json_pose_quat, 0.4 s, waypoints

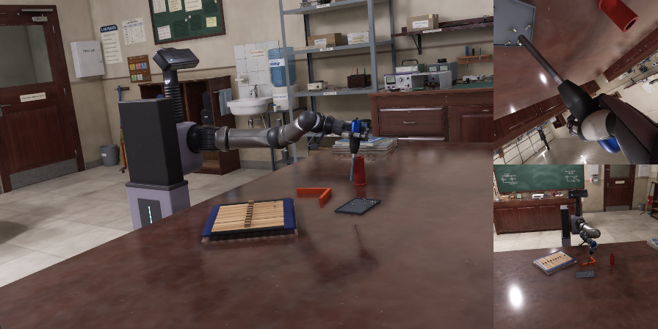R 69 -840 225, -27 -96 -9, 91 -23 -34, 0, tips 13 41 102, 18 48 103, 3 36 103, -10 44 101. Base. Camera -1496 -1586 526, 76 61 -20, 60 -79 -11
{"arm": {"position": [0.069, -0.840, 0.225], "rotation": [0.307, 0.500, 0.541, -0.602], "gripper": 0.000, "thumb": [0.013, 0.041, 0.102], "index": [0.018, 0.048, 0.103], "middle": [0.003, 0.036, 0.103], "ring": [-0.010, 0.044, 0.101]}, "base": [0.000, 0.000, 0.000]}

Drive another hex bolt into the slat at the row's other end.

{"arm": {"position": [0.016, -0.833, 0.200], "rotation": [0.303, 0.619, 0.419, -0.592], "thumb": [0.015, 0.050, 0.098], "index": [0.017, 0.040, 0.100], "middle": [0.003, 0.035, 0.103]}, "base": [0.000, 0.000, -0.001]}
